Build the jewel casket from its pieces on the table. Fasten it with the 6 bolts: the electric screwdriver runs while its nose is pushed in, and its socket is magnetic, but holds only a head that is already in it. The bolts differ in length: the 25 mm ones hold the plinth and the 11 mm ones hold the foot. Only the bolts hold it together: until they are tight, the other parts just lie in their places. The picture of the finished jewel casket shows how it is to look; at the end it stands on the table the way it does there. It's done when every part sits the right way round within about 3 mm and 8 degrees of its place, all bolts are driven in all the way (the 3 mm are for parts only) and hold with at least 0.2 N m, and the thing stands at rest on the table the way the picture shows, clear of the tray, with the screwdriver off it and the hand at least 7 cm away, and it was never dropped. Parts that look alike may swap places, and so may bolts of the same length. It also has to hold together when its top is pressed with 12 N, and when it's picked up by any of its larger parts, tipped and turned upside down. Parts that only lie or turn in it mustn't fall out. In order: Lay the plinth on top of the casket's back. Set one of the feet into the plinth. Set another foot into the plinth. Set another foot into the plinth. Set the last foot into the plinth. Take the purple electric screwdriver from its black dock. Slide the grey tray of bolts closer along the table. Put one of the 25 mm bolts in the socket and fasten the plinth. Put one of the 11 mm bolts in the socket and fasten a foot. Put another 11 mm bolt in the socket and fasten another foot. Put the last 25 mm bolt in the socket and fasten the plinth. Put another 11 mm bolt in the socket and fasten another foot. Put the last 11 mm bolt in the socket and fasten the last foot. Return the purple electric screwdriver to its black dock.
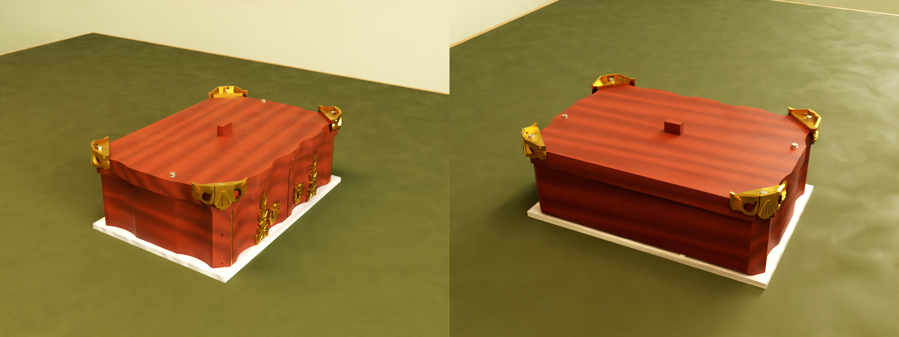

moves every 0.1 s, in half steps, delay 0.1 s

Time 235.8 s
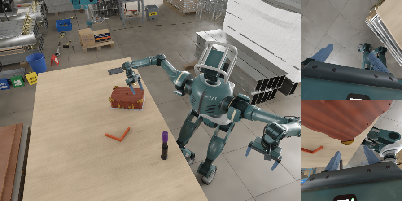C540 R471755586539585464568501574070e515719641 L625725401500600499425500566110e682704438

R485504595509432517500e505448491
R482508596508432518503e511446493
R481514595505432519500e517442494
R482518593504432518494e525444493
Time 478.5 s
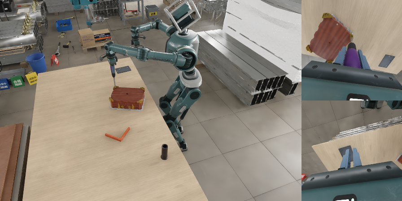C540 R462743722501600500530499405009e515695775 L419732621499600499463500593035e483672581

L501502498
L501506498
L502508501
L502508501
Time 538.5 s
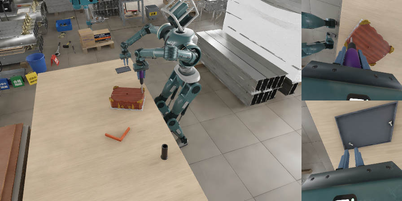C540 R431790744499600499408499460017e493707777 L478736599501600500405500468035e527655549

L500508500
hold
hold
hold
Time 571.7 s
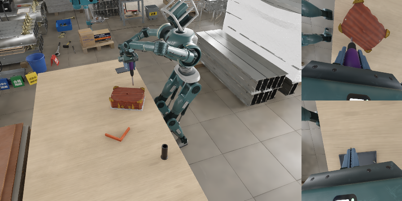C540 R434783711513595472411499455001e486715770 L456726615501600500405501468035e510655567

R509484388458516481500 L435522546
R509486388458516485500 L448524535
R508488389458516485500 L462522527
R508488389455516486500 L477514517
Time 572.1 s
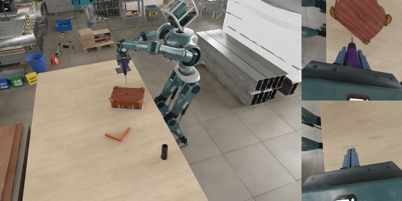C540 R436779687520580443406500466001e483722764 L442730626501600501405501467035e500662580

R506488388455516486500
R505490390456518489500
R506490388457518491500
R504492392457516491500
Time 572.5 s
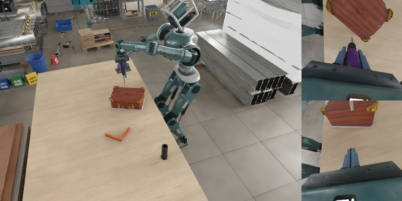C540 R437777663519555419403500477001e482733755 L439732628500600500405500468035e499664584

R504494396458516492500
R504498403460514493500
R502500419467512497500
R501502434473510499500
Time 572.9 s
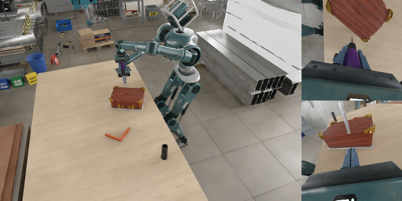C540 R437776641512527404401501488001e486746743 L439732628500600500405500468035e499664584

R501502450480508498500
R502504469489504499500
R501502487496502500500
hold
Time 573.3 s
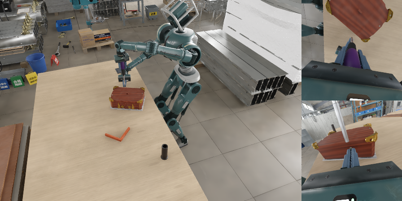C540 R437776630506512401400501494001e489753733 L439732628500600500405500468035e499664584

hold
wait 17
L499500502
L497506505
L492514509
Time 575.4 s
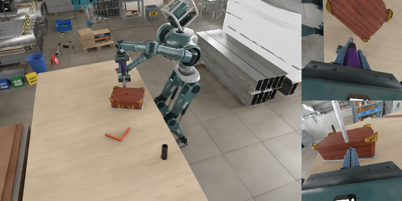C540 R437776630506511401400501494001e489753732 L439733628500600500405500468035e499664584

L492516509
L493516508
R502498501 L496510502
L497504501
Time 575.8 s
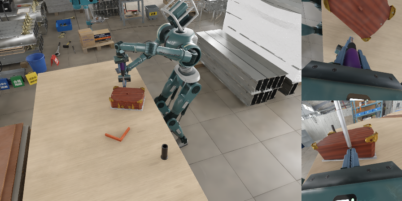C540 R437777630506511401400501494001e489753732 L438736630500600500405500467035e497666586

L501500498
hold
R500498500 L502500501
L502500504
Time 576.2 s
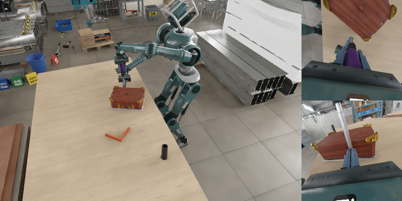C540 R438777630506512401400501494001e489753733 L438737630500600501405501468035e497667586

L500502504
L497502501
hold
L499502497500502500500
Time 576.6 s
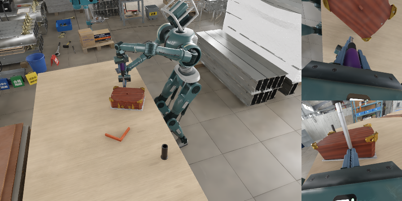C540 R438777630506512401400501494001e489753733 L438737630500600500405500468035e497667586

L501500498499516502500
L503500499499532502500
L502500501500538500500
L500502504500540500500
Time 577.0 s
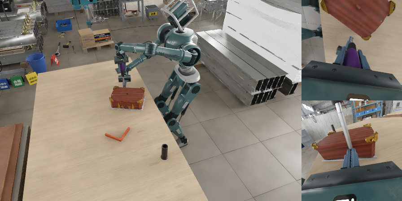C540 R437777630506512401400501494001e489753733 L438737630500600500402500479034e497667586

L498502503500540500500
L497500501502540501500
L499498497502538501500
L502500497502538501500
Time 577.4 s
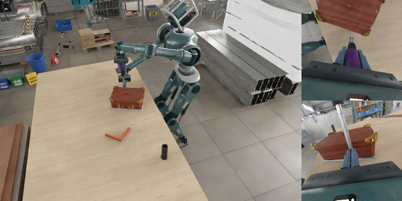C540 R437776630506512401400501494002e489753733 L437737630501600500400501508035e496669585

L503500499500540500500
L502500504500540500500
L500498504500540500500e500500504
L498498503500538500500
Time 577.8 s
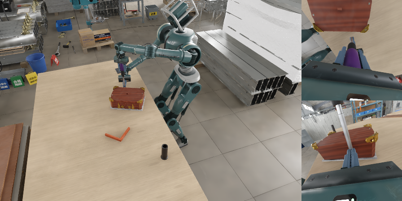C540 R438776630506512401400501494001e489753732 L438737630500600500407500536034e496670584

L497498501500538500500
L498498499502540501500
L501498498502540501500
L501500498502538501500
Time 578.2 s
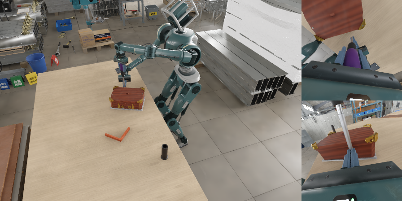C540 R437776630506511401400501494001e489753733 L437737630501600499421501561034e496671585

L500500500500538500500
L499498502500534500500
hold
L499500502502498501500
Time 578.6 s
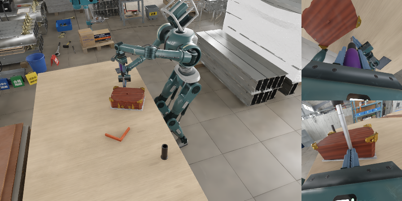C540 R437776630506511401400501494001e489753733 L437737630501600500441501581035e496672584

L500500500
hold
hold
hold
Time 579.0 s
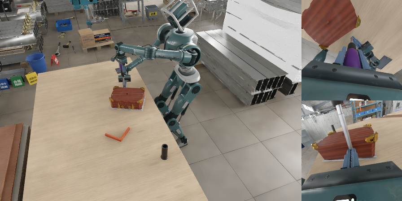C540 R437776630506511401400501494001e489753733 L437737630501600500440500580035e496672584

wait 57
R500500500500500500514
R500500500500500500508
hold
L502498501500500500500
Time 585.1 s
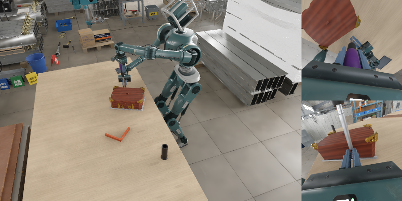C540 R438776630506512401400501494009e489753733 L437737630500600500440500580035e496672584

R499498506 L502492501
R498496524 L504472498
R498494545504500498500 L511456485
R501492556516496488505 L527454460
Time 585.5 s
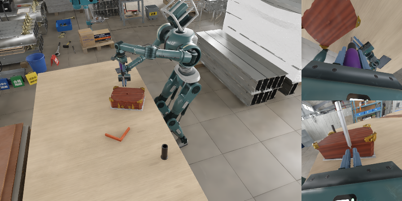C540 R437776633506512401400501494009e489753734 L438734630500600500440500580035e496671583

R500492560529492477500 L543466432e538466429
R497496563543492469500 L553476415
R493502565552498465497 L557482413
R488506569555504464500 L558486411
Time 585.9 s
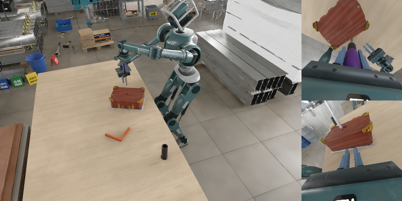C540 R437775646514533407402520492014e485743745 L447728616499600500440500580035e504665570

R483510575555510467500 L558490411
R477512581556518470500 L558494411e567492427
R473512588557524473500 L559498412
R472512594555528476500 L559502412
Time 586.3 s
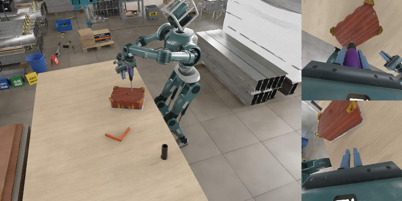C540 R433777662517564425410542514011e478729753 L459726597499600500440500580034e517663553

R468514597556532479500 L556506414
R465516598553538484500 L548508424
R463518601551542487500 L541510436e556510465
R463518606549544491500 L532510452
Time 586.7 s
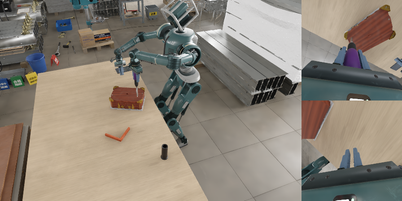C540 R426780683513586451425541552011e475719757 L470728579500600500440500580035e532666540

R461518605547546494500 L520508468
R460522606546548496500 L510504483
R466526600542546499500
R471524587535542504500e498486503
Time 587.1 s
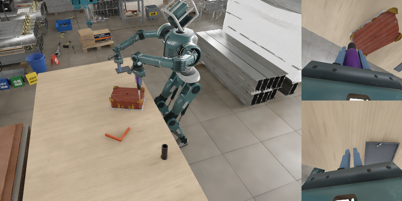C540 R418784705505598479451520584011e475715760 L473729573500600500440500580035e539667536

R477522572529536505500
R483520555520526505500
R488518537514518503500
R495510518508510502500
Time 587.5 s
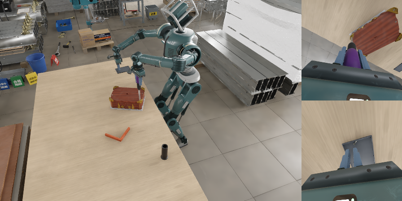C540 R414789719500600497472502596011e475713760 L473729573500600500440500580035e538667536

hold
hold
hold
hold
hold
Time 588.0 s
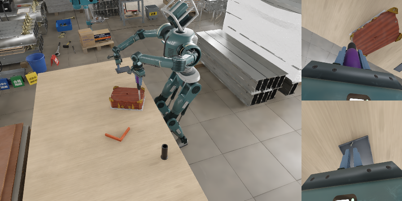C540 R414790721499600500475500597011e475713760 L473729574500600500440500580035e538667536

hold
hold
hold
hold
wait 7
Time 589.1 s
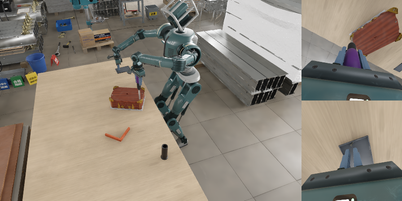C540 R414790721499600500475500597011e475713760 L473729574500600500440500580034e538667536

hold
hold
hold
L502500501
L505502503
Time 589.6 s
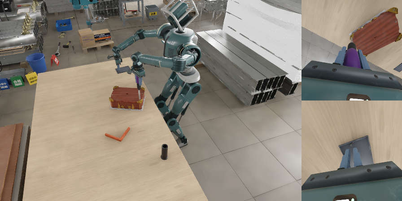C540 R414790721499600500475500597011e475713760 L473729574500600500440500580034e538667536

L507506504
L505506503
L503506499
L502504501
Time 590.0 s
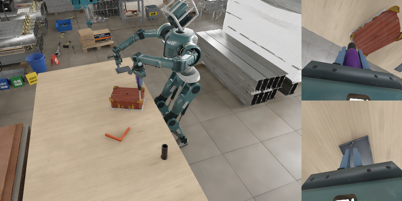C540 R414790721499600500475500597011e475713760 L474731574500600500440500580035e539668536

L502504501
L500502500
hold
L500500500
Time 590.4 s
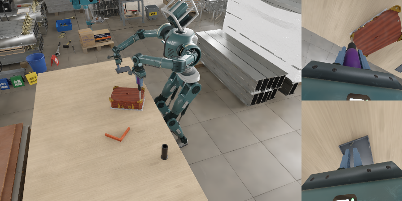C540 R414790721499600500475500597011e475713760 L474732574500600500440500580035e539668535

L499500502
L498500499
L501498498
L503498499
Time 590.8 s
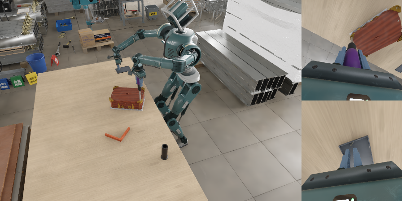C540 R414790721499600500475500597011e475713760 L474732574500600500440500580034e539668536

L503498502
L502498504
L498498503
hold
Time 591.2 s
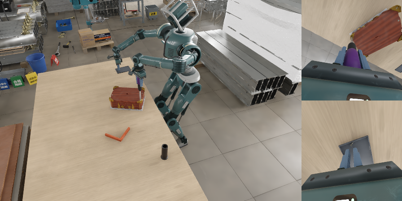C540 R414790721499600500475500597011e475713760 L475732574500600500440500580035e539668535

L498498499
L501500498
L501506498
L500510500
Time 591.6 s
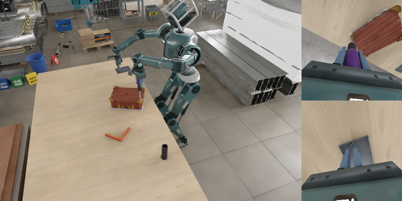C540 R414790721499600500475500597011e475713760 L475733574500600500440500580034e539668535

L499510502
L500498500
hold
hold
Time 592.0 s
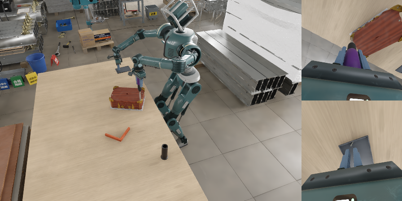C540 R414790721499600500475500597011e475713760 L474734574500600500440500580034e538669535

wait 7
L500500500
L500504500
L499508502
L500512500
L500514500
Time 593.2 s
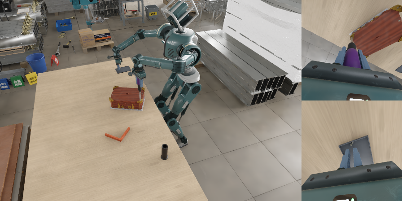C540 R414790721499600500475500597011e475713760 L474734574500600500440500580035e538669535

L500512500
hold
hold
L500510500
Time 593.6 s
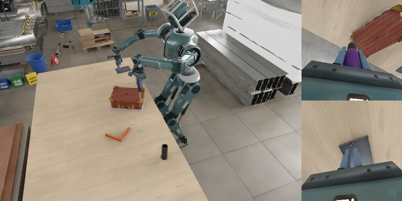C540 R414790721499600500475500597011e475713760 L474735574500600499440500580035e538669535

hold
hold
hold
hold
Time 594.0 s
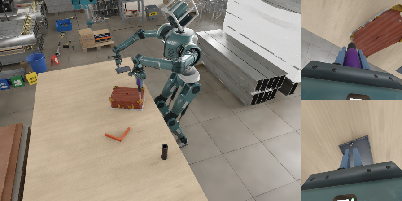C540 R414790721499600500475500597011e475713760 L474735574500600499440500580035e538669535

hold
L500510500
hold
hold
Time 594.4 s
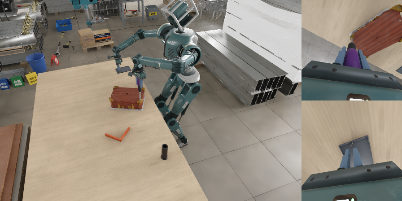C540 R414790721499600500475500597011e475713760 L474735574500600499440500580035e538669535

hold
hold
hold
L500510500
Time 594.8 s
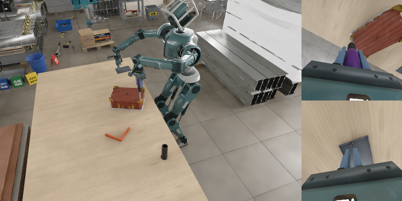C540 R414790721499600500475500597011e475713760 L474735574500600499440501580034e538670535

hold
hold
hold
hold
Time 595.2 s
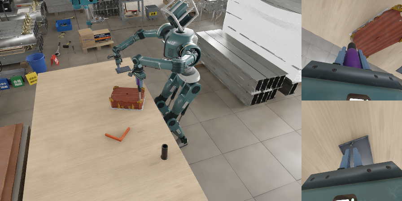C540 R414790721499600500475500597011e475713760 L474735574500600499440501580035e538670535

hold
L501510498
hold
hold
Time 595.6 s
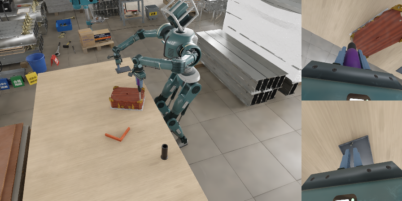C540 R414790721499600500475500597011e475713760 L474735574500600500440500580034e538670535

hold
L500510500
hold
hold
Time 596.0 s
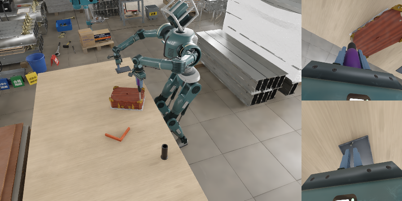C540 R414790721499600500475500597011e475713760 L474735574500600500440500580035e538670535

hold
L500510500
hold
hold
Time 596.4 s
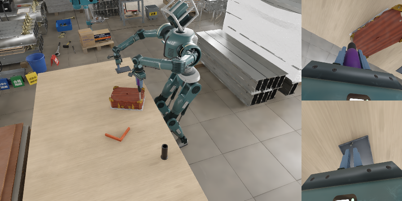C540 R414790721499600500475500597011e475713760 L474735574500600500440500580035e538670535

hold
L500510500
hold
hold
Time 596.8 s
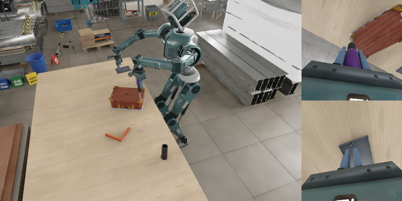C540 R414790721499600500475500597011e475713760 L474736574500600500440500580034e538670535

hold
hold
hold
hold
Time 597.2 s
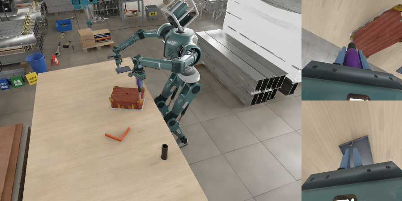C540 R414790721499600500475500597011e475713760 L474736574500600500440500580035e538670535

hold
hold
L500510500
hold
